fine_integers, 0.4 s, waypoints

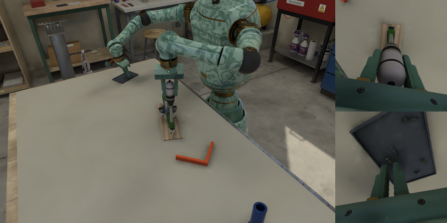R 505 -362 27, -27 -5 -96, 20 -98 -1, 9. L 520 302 236, 1 1 -100, 88 -48 0, 36. Base. Camera 908 1126 779, -34 -75 -57, -90 44 -5
50517,-36160,2735,30759,3094,-4231,931,52028,30244,23630,-27014,-15996,-122,3627,0,0,0

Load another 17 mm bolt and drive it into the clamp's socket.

50457,-36190,2793,30761,3093,-4222,966,52038,30198,22889,-26978,-15976,-275,85,0,-57,1
